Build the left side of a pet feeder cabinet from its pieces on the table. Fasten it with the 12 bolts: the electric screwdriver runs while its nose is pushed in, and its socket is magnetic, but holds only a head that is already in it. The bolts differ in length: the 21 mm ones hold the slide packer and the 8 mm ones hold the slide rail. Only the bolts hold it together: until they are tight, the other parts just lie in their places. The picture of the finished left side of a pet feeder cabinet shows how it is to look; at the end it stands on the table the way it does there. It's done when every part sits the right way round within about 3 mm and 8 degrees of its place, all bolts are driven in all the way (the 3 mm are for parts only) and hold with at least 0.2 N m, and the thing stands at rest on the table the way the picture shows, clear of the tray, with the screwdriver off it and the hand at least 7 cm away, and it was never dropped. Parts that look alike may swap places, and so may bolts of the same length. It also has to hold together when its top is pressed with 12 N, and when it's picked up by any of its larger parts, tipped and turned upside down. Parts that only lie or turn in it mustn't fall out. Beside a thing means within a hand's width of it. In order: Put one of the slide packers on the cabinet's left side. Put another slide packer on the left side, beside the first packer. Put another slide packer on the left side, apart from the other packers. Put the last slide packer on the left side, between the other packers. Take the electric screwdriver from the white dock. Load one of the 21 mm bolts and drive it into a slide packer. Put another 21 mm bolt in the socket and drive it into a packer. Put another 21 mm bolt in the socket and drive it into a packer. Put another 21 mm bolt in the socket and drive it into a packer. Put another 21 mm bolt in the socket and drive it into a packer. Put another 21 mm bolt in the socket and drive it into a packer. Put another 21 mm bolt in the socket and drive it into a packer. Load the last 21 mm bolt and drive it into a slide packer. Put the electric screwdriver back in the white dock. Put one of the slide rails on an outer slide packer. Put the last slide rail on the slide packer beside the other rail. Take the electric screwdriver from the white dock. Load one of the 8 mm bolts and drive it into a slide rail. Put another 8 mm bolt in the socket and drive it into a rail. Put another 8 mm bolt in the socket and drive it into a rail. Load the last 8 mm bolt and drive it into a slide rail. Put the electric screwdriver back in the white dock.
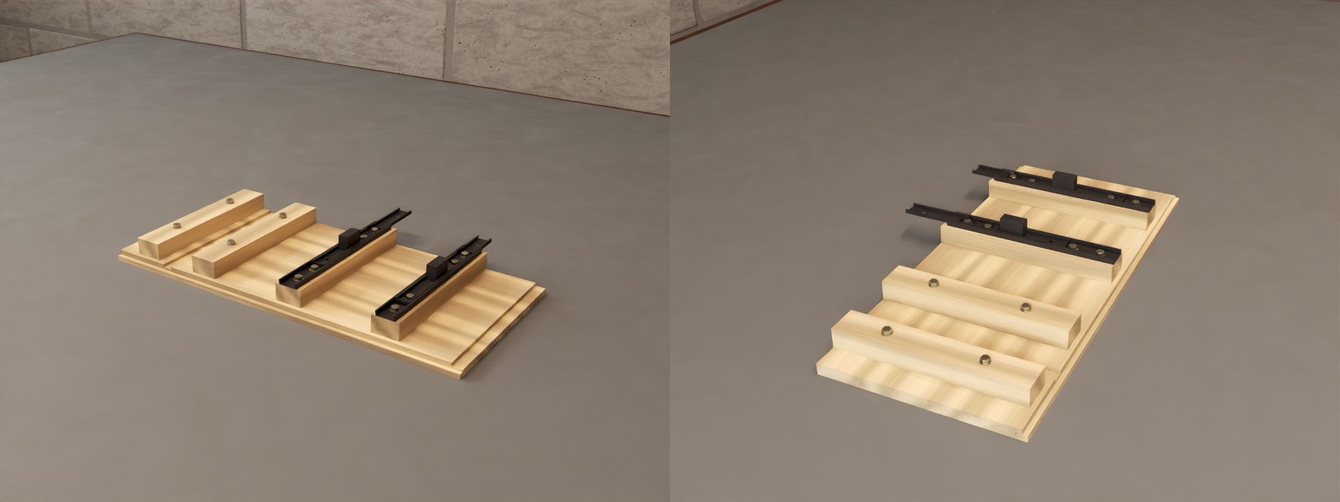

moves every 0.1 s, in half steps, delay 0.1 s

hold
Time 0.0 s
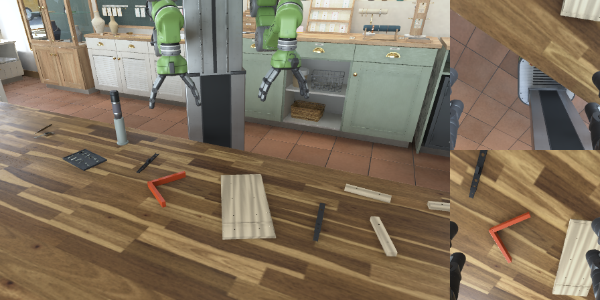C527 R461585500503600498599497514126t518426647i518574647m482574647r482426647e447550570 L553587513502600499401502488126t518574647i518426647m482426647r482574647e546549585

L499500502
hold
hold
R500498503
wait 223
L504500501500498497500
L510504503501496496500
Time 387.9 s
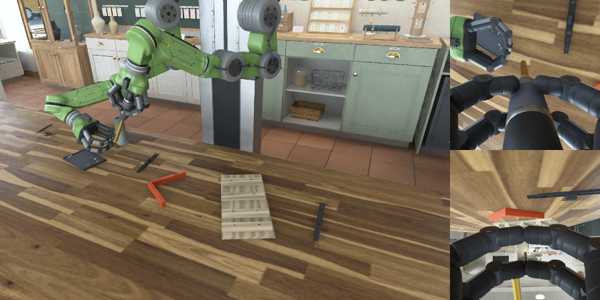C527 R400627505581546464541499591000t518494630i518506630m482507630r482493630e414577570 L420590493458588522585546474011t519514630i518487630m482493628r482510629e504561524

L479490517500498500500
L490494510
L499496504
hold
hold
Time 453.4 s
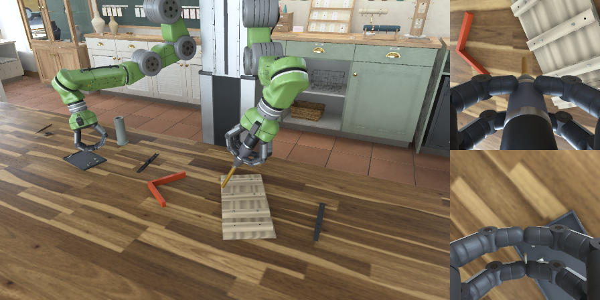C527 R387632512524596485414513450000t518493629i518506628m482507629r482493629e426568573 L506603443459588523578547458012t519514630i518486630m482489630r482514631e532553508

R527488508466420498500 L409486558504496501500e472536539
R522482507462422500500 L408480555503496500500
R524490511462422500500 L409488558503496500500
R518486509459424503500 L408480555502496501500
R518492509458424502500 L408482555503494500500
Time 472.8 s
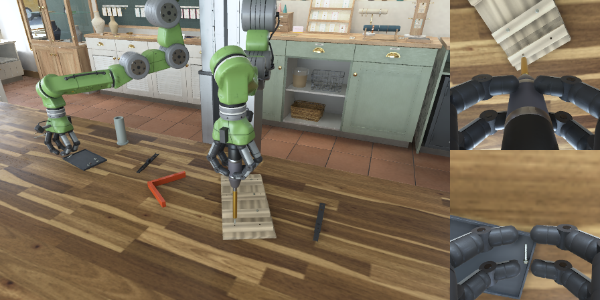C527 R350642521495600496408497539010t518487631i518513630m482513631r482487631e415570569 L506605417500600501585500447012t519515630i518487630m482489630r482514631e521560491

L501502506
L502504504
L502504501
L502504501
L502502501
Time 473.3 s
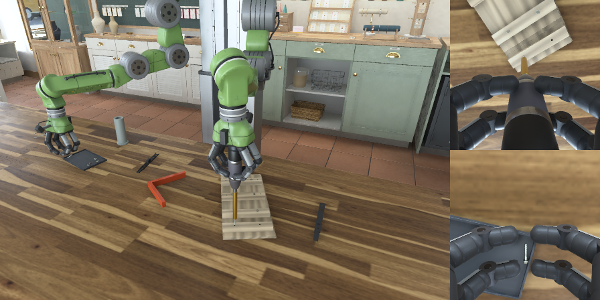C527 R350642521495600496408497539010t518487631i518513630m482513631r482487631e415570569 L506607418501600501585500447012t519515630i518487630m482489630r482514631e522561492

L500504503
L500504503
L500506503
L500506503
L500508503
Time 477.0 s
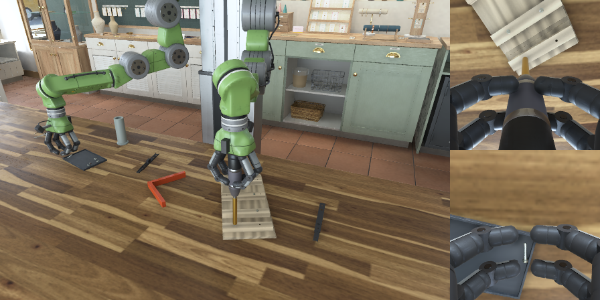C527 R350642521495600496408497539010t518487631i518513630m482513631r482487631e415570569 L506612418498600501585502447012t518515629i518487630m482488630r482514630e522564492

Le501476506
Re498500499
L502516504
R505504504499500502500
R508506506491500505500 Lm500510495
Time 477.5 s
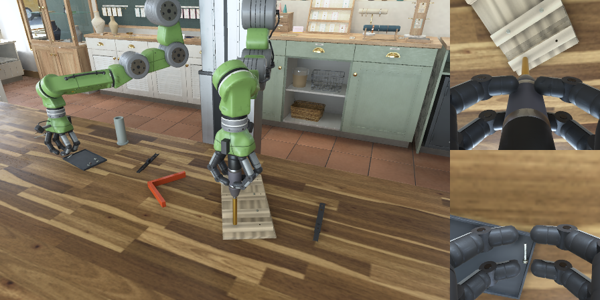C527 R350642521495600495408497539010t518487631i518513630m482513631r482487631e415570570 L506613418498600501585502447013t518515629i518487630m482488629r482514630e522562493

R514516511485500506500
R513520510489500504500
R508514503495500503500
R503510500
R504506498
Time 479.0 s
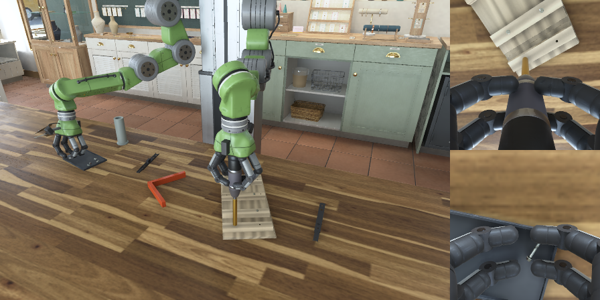C527 R355645521492599488410498544010t518487631i518513630m482513631r482487631e422573574 L506613418498600501585502447013t518515629i518487630m482488630r482514630e522562493

R481488498507558495500
R483490499507556495500
R486490499507552495500
R488490499504544498500 L500514503
R494492501503526500500
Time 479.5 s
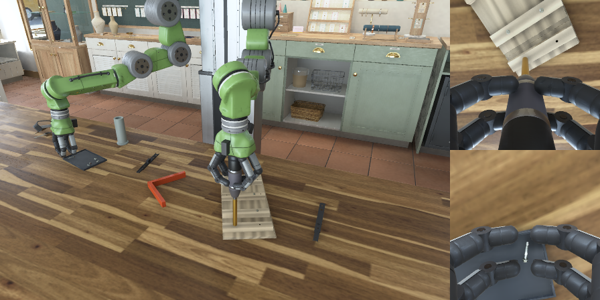C527 R350642520494600498443498582010t518487631i518513630m482513631r482487631e416568569 L506613418498600501585502447013t518515629i518487630m482488629r482514630e522562493

R499496502
hold
L502514504
hold
L502514504
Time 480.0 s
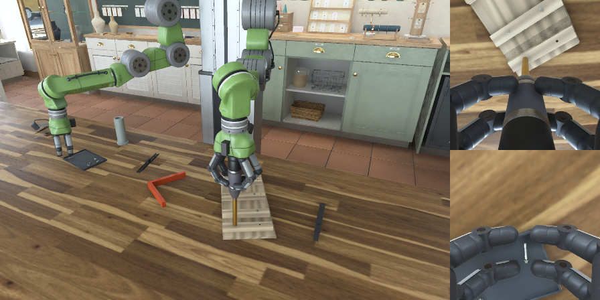C527 R350642520493600499449497586010t518487631i518513630m482513631r482487631e416568569 L506614418498600501585502447013t518515629i518487629m482488630r482514630e522562493

hold
L502514504
hold
hold
Lt500494497
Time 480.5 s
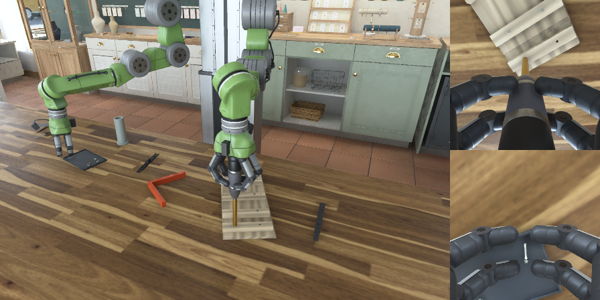C527 R350642521493600499449497586010t518487631i518513630m482513631r482487631e416568569 L506614418498600501585502448013t518515629i518486630m482488629r482514630e522562493

hold
hold
hold
hold
hold
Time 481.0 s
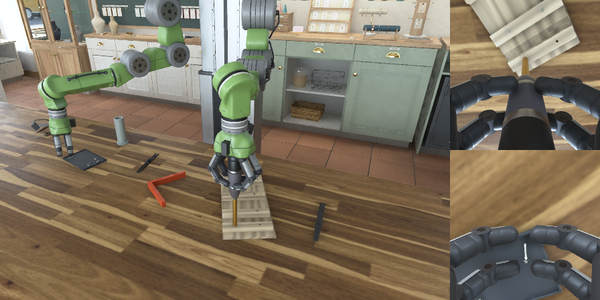C527 R350642521493600499448497586010t518487631i518513630m482513631r482487631e416568569 L506614418498600501585502447013t518515629i518486629m482488629r482514630e522562493

hold
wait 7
L502516504
R503506500504500501500
R504512501512498501500
R504520501516498502500
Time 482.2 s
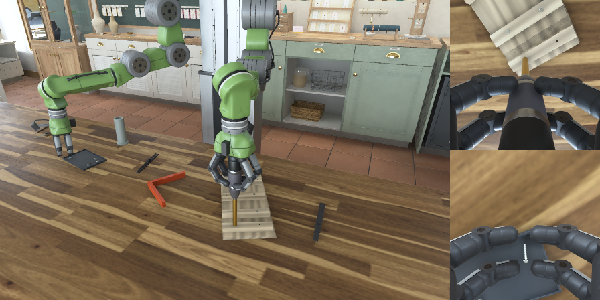C527 R350642521493600500449496586010t518487631i518513630m482513631r482487631e416568569 L506614418498600501585502447013t518515629i518486629m482488629r482514630e522562493

R504522501516498502500e492514481
R503520500512498501500
R503516500 Li500511495
R501510498e498512496 L501514506
R502508501 Lr500488494e499502502
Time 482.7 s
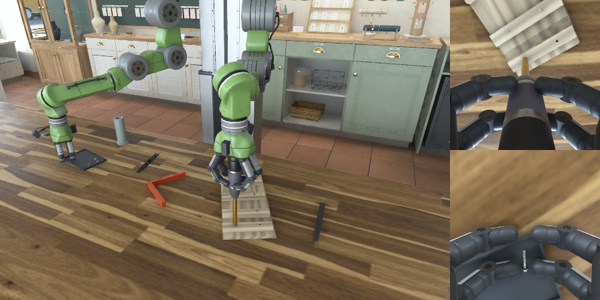C527 R350648521492599511447487584010t518487631i518513630m482513631r482487631e414571565 L506614418498600501585502447013t518515629i518486629m482488629r482514630e522563493

R502504501
Rr500499501
L500516503
Rt500502500i500498500m500498500r500500501
Rt500502499i500498499m500498499r500501500
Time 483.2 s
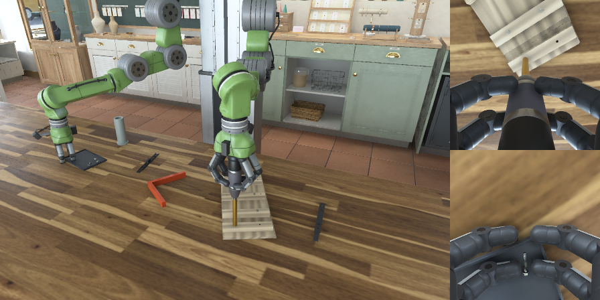C527 R350648521492599511447487584009t518487631i518513630m482513631r482488630e414571565 L506614418498600501585502447013t518515629i518486629m482488629r482514630e522562493

Rt500504498i500495497m500495497r500504498
Rt500504498i500494497m500494497r500506498 L502516504
hold
Ri500498500m500498500r500502500
Rt500502500i500498500m500497500r500502500
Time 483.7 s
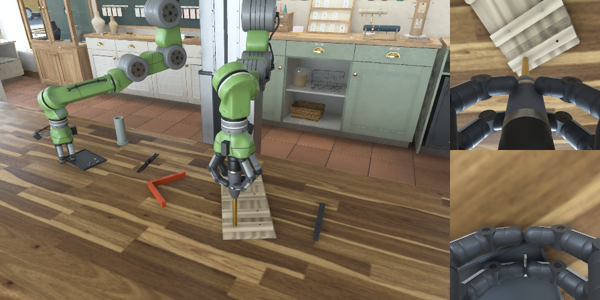C527 R350649521492599511447487584000t518492629i518507628m482507628r482493628e414571565 L506614418498600501585502447013t518515629i518486629m482488629r482514630e522562493

Rm500497499
Rt500502499i500497499m500496499r500504499
Rt500503499i500496499
Rm500496498
Ri500497499
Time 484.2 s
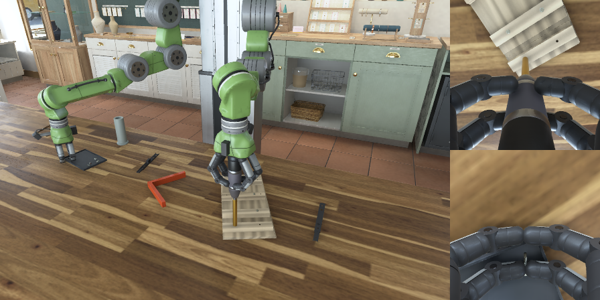C527 R350649521492599511447487584000t518493629i518506629m482507629r482493629e414571565 L506614418498600501585502447013t519515629i518486629m482488629r482514630e522562493

Rt500502499r500504498
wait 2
Lt500496499i500508497m500507497r500491496
Lt500498499i500506498m500505498r500493497
Lt500499500i500505499m500504499r500494498
L502514504i500504499m500503499r500495498
Lt500500501i500503500m500502500r500496499
Li500502500m500501500
Lr500497499
Li500501500
Lm500500501
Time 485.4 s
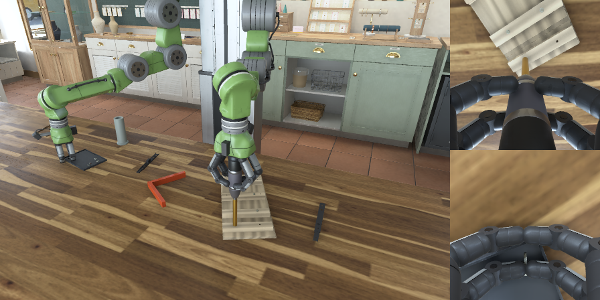C527 R350649521492599511447487584000t518493629i518506629m482507629r482493629e414571565 L506614418498600501585502447013t519515629i518486629m482488629r482514630e522562493

hold
hold
Li500502500m500501500r500496499
L501516506t500497499i500506498m500504499r500493497
Lt500495497i500510496m500508496r500489495
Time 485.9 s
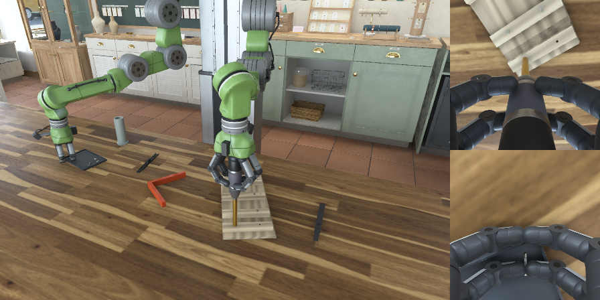C527 R350649521492599511447487584000t518493629i518506629m482507629r482493629e414571565 L506614418498600501585502447013t519515629i518486629m482488629r482514630e522562493

Lt500494497m500509496r500488494
Li500511495
hold
hold
hold
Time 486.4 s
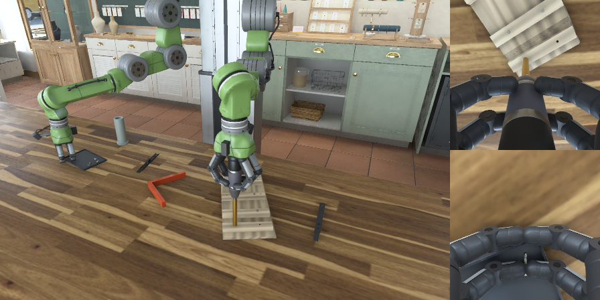C527 R350649521492599511447487584000t518493629i518506629m482507629r482493629e414571565 L506614418498600501585502447013t519515629i518486629m482488629r482514630e522562493

hold
Le499490502
Re498500499
hold
Rm500496498 L502516504
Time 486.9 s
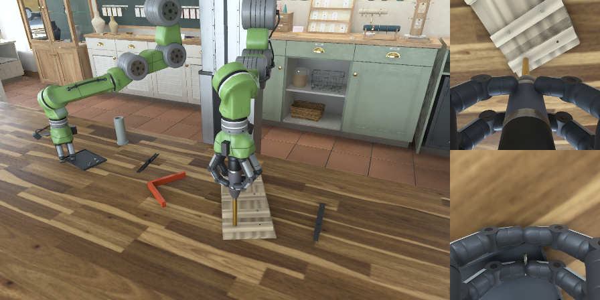C527 R350649521492599511447487584000t518493629i518506629m482507629r482493629e414571565 L506614418498600501585502447013t519515629i518486629m482488629r482514630e522561493

hold
L502514504
hold
hold
R503498500 L502510504
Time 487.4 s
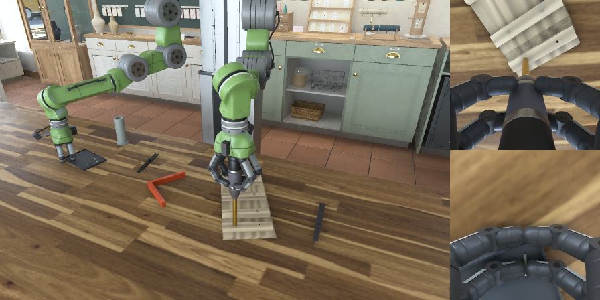C527 R350649521492599511447487584000t518493629i518506629m482507629r482493629e414571565 L506614418498600501585502447013t519515629i518486629m482488629r482514630e522561493

R503494500e500506500 L502504504
R502488501 L509500502502500507500
R500484500e502508501 L518500499506500515500
R500478500 L531502496507500523500e531488489
R503474500 L539506495506502528500
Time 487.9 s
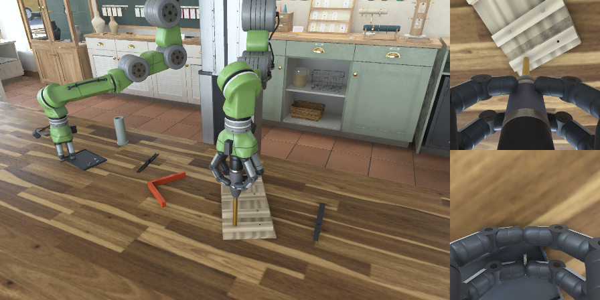C527 R350647521492599511447487584000t518493629i518506629m482507629r482493629e415572566 L507613418494600502585507447012t519515629i518486629m482488629r482514630e524560493

R502468501e500492500 L541508494506502531500
R503472502 L539512495508500529500
R502478501 L538512494508500529500
R500488500 L538514494508500529500
L535514494508500529500e538504474
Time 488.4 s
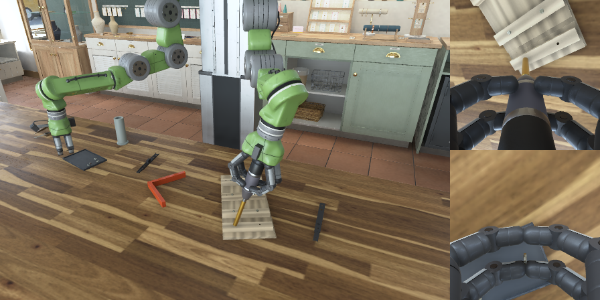C527 R350640521492599511447487584000t518493629i518506629m482507629r482493629e415570566 L515613416469595508580531448012t519514629i518486630m482488629r482514630e534558489

L529514495506500525500
L520506498503500515500
L510496500502500507500
L506486502t500494496
L506476502e502496494
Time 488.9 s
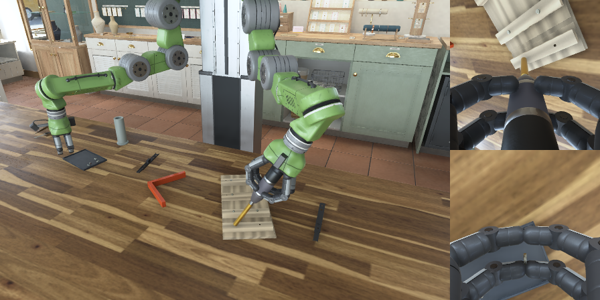C527 R351640521492599511447486584000t518493629i518506629m482507629r482493629e415571566 L521615415452587513573547450012t519515630i518487630m482489630r482514630e542557484

Re497492498 L504468501
L502466501e501494496
L502474501
hold
hold
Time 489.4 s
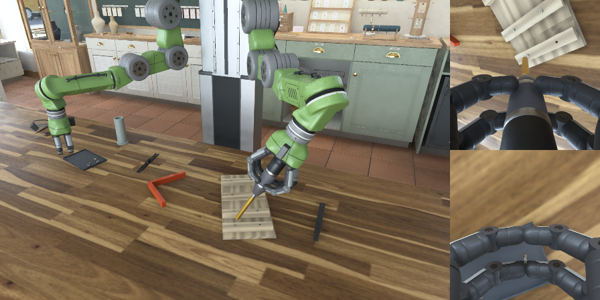C527 R350640521492599511447486584000t518493629i518506629m482507629r482493629e415571566 L522609415453587513573547450012t519514630i518487630m482489630r482514631e542557484

hold
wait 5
Lm501508496
Lt499494496m501508496r501488494
Lm501508496r501488494
Lr501488494
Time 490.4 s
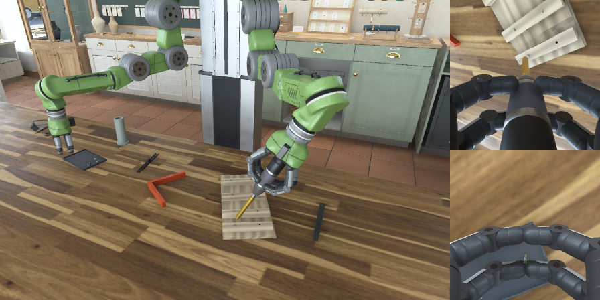C527 R350640521492599511447486584000t518493629i518506629m482507629r482493629e415571566 L522609414453587513573547450012t519515630i518487630m482489630r482514631e542556484

Lm501509495r501488493
Lm501509495r501488493
Lm501509495r501488493
Lm501509495r501488493
Lm501509495r501488493
Lm501509495r501488493
Li501510495m501509495r501488493
Li501510495m501509495r501488493
Li501510495m501509495r501488493
Lm501509495r501488493
Lm501509495r501488493
Li501510495m501509495r501488493
Li501510495m501509495r501488493
Li501510495m501509495r501488493
Li501510495m501509495r501488493
Li501510495m501509495r501488493
Li501510495m501509495r501488493
Li501510495m501509495r501488493
Li501510495m501509495r501488493
Li501510495m501509495r501488493
Li501510494m501509494
Li501510494m501509494
Lm501509494
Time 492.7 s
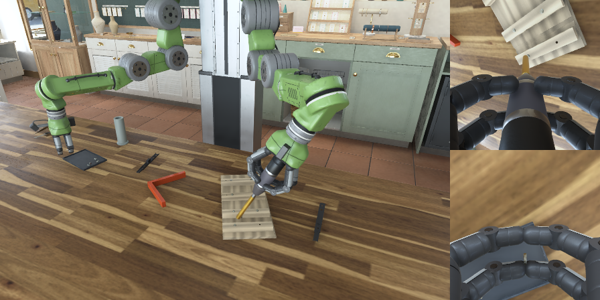C527 R350640521492599511447486584000t518493629i518506629m482507629r482493629e415571566 L522609415453587513573547450012t519515630i518487630m482489630r482514631e542556484

Li501510495m501509495r501488493
R500494503 L500492503i501510495m501509495r501488493
R500484503e497484498 L500480503i501510495m501509495r501488493
R500468503e497468498 L500464503m501509494r501488492
R500452503e498452496 L500450503m501509494r501488492e500452497
R500444503e498444496 L499442504m501509494r501488492e500444497
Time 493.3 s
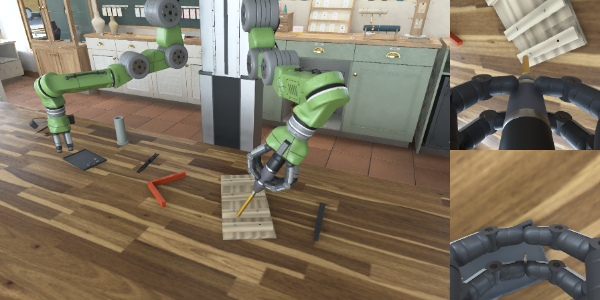C527 R350637521492599511447486584000t518493629i518506629m482507629r482493629e415568566 L522606414453587513573547450012t519515630i518487630m482489630r482514631e542553484

R500436503e498436496 L500432503i501510495m501509495r501488493e500436497
R500434503e498434496 L500430503i501510495m501509495r501488493e500432497
R500434503e498434496 L500430503i501510495m501509495r501488493e500432497
R500440503e497440495 L500438503i501510494m501510494e500438497
R500448503e497448495 L500446503i501510494m501510494
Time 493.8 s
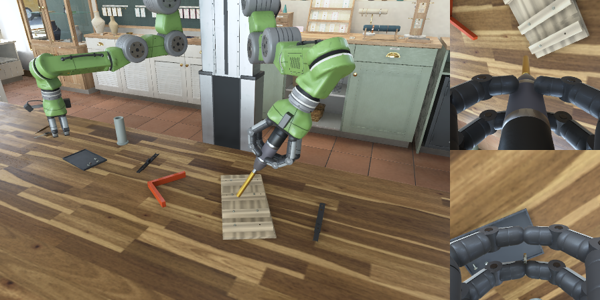C527 R351619521492599511447486584000t518493629i518506629m482507629r482493629e415549566 L522589415453587513573547450012t519515630i518487630m482488630r482514631e542534484

R499462502 L500458503m501510494
R500478503e498478496 L500474503m501510494r501488492
Li501510495m501510494r501488493
Li501510495m501510494r501488493
Li501510495m501510494r501488493
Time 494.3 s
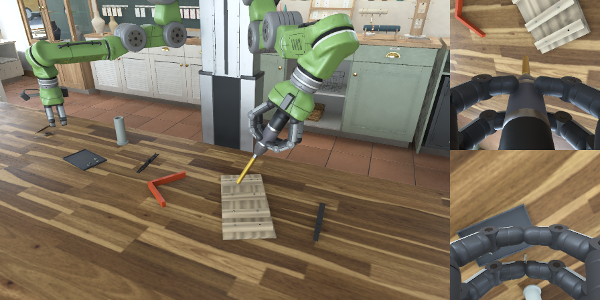C527 R350612521492599511447486584000t518493629i518506629m482507629r482493629e415543566 L522582414453587512573547450012t519515630i518487630m482488630r482514631e542529484

Li501510495m501510494r501488493
Li501510495m501510494r501488493
L499496504i501510495m501510494r501488493
R503500500501494498500 L494496508i501510495m501510494r501488493
R505500497500486497500e498508496 L486496514i501510495m501510494r501488493
R511502496498474493500e498516499 L474498523501498498500i501510495m501510494r501488493e488520516
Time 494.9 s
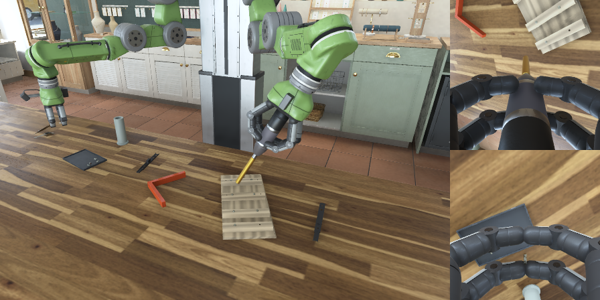C527 R351613520492599511443487581000t518493629i518506629m482507629r482493629e415544566 L521582415453587512573547450012t519515630i518487630m482488630r482514631e541530485

R515502494497464490500 L465500531i501510495m501510494r501488493
R520502491497452488500 L451498540503498500500i501510495m501510494r501488493
R527502485496440486500 L438498550503496500500i501510495m501510494r501488493
R535506484492428484500 L427502560506496499500i501510495m501510494r501488493
R540504485489418481500 L419502564506496499500t500494496i501510495m501510494r501488493
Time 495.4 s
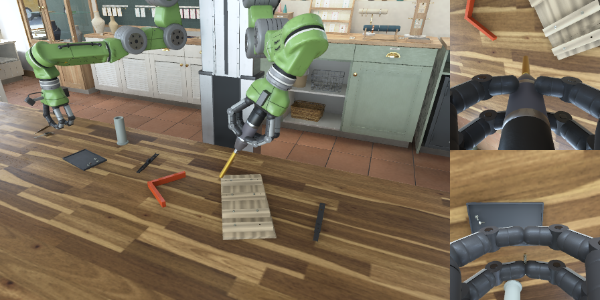C527 R358614517499600506412497547000t518493629i518506629m482507629r482493629e416546566 L507583426453588513575547453012t518515630i518487630m482488630r482514631e535535495

R543502488486414482500 L415502565506496499500i501510495m501510494r501488493
R543502491482414484500 L413502569506496499500i501510494m501510494r501488492e467530548
R543500491481416485500 L414502570507496498500i501510494m501510494r501488492e470538545
R543498493478416485500e503512505 L415504568507496498500i501510494m501510494r501488492
R542494495476414489500 L415500568506496499500i501510494m501509494r501488492e475532539
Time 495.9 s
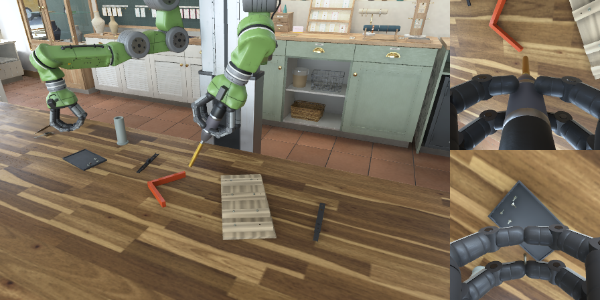C527 R368614514511599496403510480000t518493629i518506629m482507629r482493629e417550567 L488584441455588514578547458012t519515630i518487630m482489630r482514631e528541506

R543498501473416489500 L417502567506496499500i501510495m501509495r501488493
R542500502472416490500e505508509 L418506568506496499500i501510495m501509495r501488493
R538496504469418491500 L417500567506496499500i501510495m501509495r501488493
R535500507465418493500 L415506568506496499500i501510495m501509495r501488493
R534502509464418494500 L415506568506496499500i501510495m501509495r501488493
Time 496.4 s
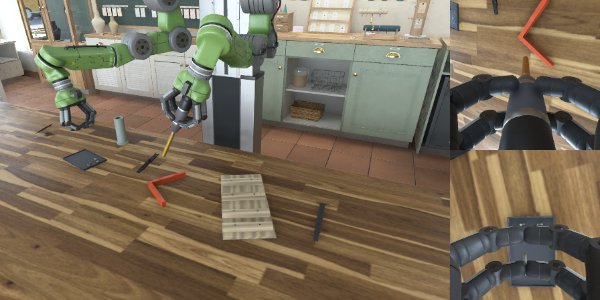C527 R379614514526595486444503417000t518493629i518506629m482507629r482493629e420551570 L466585458455588516580547463012t519515630i518487630m482489630r482514631e522548517

R531502509460420496500 L415504568506496499500i501510495m501509495r501488493
R528504510460422496500 L417502567506496499500i501510495m501509495r501488493
R527504508456424498500 L417500567506496499500i501510495m501509495r501488493
R525506507454424500500 L418500565504496498500i501510495m501509495r501488493
R524510509452426500500 L419500564503496500500i501510495m501509495r501488493
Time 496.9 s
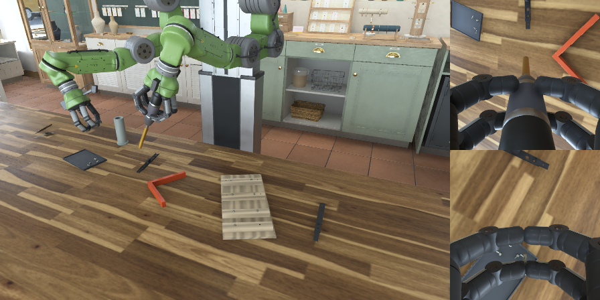C527 R386615516544586475516465408000t518493629i518506629m482507629r482493629e421557573 L441587477457588519583547469012t519515630i518487630m482489630r482514631e515551524

R521510509449426503500 L419502566504494501500i501510495m501509495r501488493
R518510506446430503500 L422502563506494499500i501510495m501509495r501488493
R517512501445432505500 L427502560i501510495m501509495r501488493
R517516498442432505500 L436500552503496500500i501510495m501509495r501488493
R515518497440434508500 L445502543i501510494m501509494r501488492
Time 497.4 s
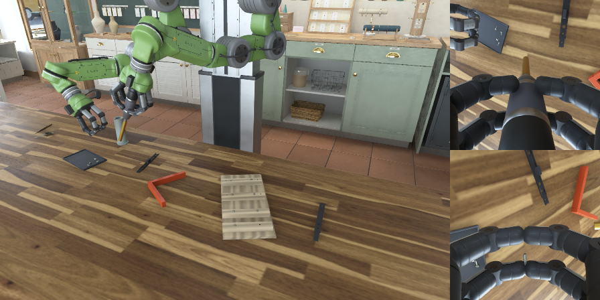C527 R391619517559574469563433460000t518493629i518506629m482507629r482493629e420563574 L421588492457588520584547474012t519515630i518487630m482489630r482514631e508551526

R517518495437436509500 L460500532503498500500i501510494m501509494r501488492
R516516492437440509500 L473498525502498501500i501510495m501509495r501488493
R517516488436442510500 L485496516i501510494m501509494r501488493
R517516485432444512500e486520492 L495498509i501510494m501509494r501488493
R516516482430446514500 Li501510494m501509494r501488493
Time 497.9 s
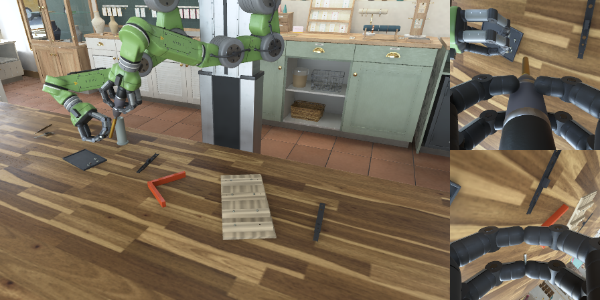C527 R394624513572561466570438537000t518493629i518506629m482507629r482493629e417569573 L414589498457588520585547476012t519515630i518487630m482489630r482514631e504551527

R518516481430448514500 Li501510494m501509494r501488493
R517512478433454514500e487518490 Li501510495m501509495r501488493
R516510480436460513500 Li501510494m501509495r501488493
R516508482446468511500 Li501510494m501509495r501488493
R514504486456474511500e493506492 Li501510494m501509495r501488493
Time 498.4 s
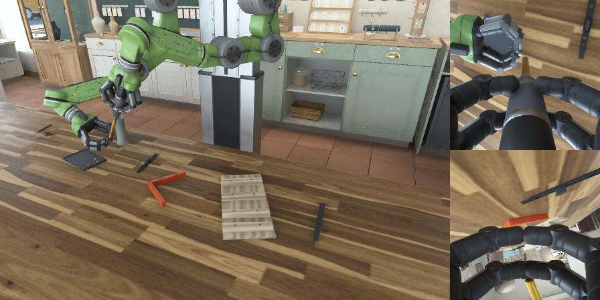C527 R398627508579550465551477583000t518493629i518506629m482507629r482493629e414573571 L414589498457588520585547476012t519515630i518487630m482489630r482514631e504551527

R511502489468482508500 Li501510494m501509495r501488493
R508500493478490505500 Li501510494m501509495r501488493
R507500498488496503500 Li501510494m501509495r501488493
R504498501 Li501510494m501509495r501488493
Li501510494m501509495r501488493
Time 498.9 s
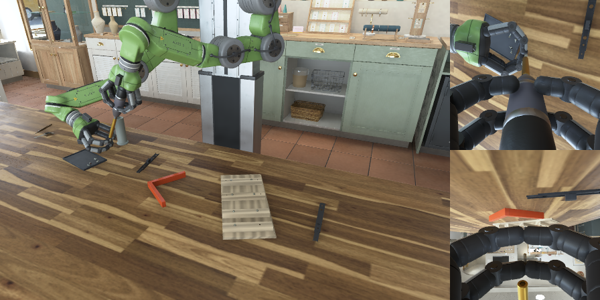C527 R400627505581546464541499591000t518493629i518506629m482507629r482493629e414575570 L414589498457588520585547476012t519515630i518487630m482489630r482514631e504551527

R502498501500500500500 Li501510494m501509495r501488493
Li501510494m501509495r501488493
Li501510494m501509495r501488493
Li501510494m501509495r501488493
Li501510494m501509495r501488493
Li501510494m501509495r501488493
Li501510494m501509495r501488493
Li501510494m501509495r501488493
Li501510494m501509495r501488493
Li501510494m501509495r501488493
Li501510494m501509495r501488493
Li501510494m501509495r501488493
Lt500494497i501510494m501509495r501488493
Li501510494m501509495r501488493
